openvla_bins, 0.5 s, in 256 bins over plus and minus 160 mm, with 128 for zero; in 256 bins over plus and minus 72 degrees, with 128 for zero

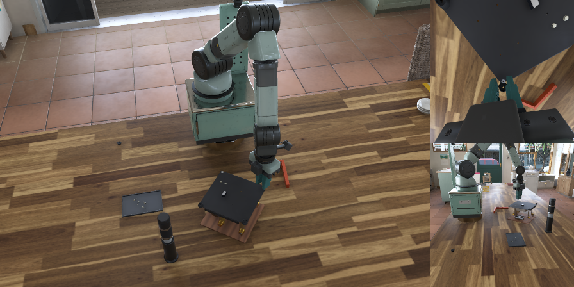R 162 132 1389, 3 72 69, -65 -52 56, 18. Camera 1213, -3 -71 -70

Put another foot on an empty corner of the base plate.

128 136 137 128 128 128 40
